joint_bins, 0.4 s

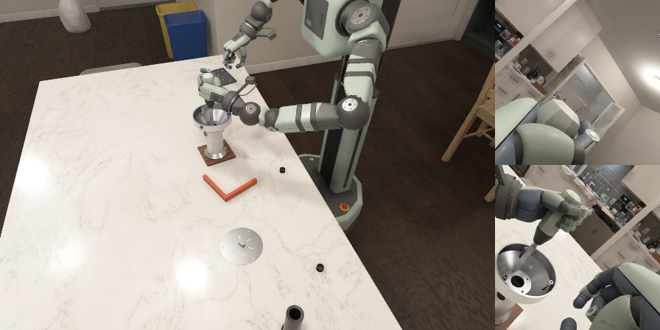R joints 147 -9 48 126 36 22 31, 440 41 1037, 15 17 -97, 97 14 18, 6, tips 15 26 90, 15 53 92, 5 37 62, -8 34 56. L joints 49 54 105 97 -26 -19 -22, 556 109 1081, 2 -97 22, -98 -6 -17, 0, tips 31 -50 88, 16 -30 66, 4 -27 62, -7 -24 59. Torso joints 766. Base. Camera 732 1052 1613, -23 -68 -70, -95 32 -1

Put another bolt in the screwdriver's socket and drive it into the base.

112 142 95 134 128 140 130 0 129 136 124 130 119 124 128 128 126 128 128 126 136 135 129 139 133 136 133 0 128 128 128 128 128 128 128 128 128 128 128 128 128 128 128 128
